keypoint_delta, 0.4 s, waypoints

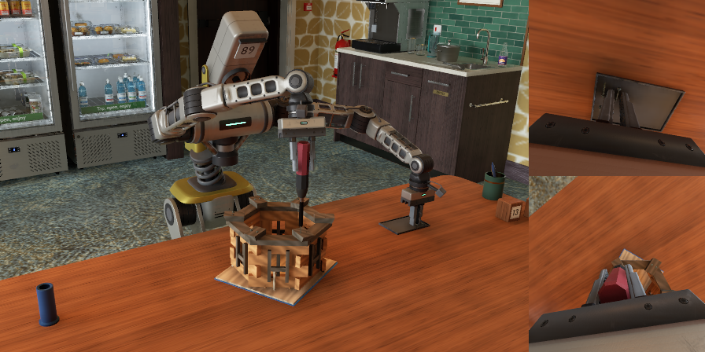R 103 460 1338, 6 95 -29, -98 0 -19, 30. L 532 812 1790, 0 100 0, -88 0 -48, 12. Base. Camera 827, 0 34 94, 100 -1 0

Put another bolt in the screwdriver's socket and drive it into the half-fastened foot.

R504501502465501492523501506 L500502500498499500498499499 B500500500
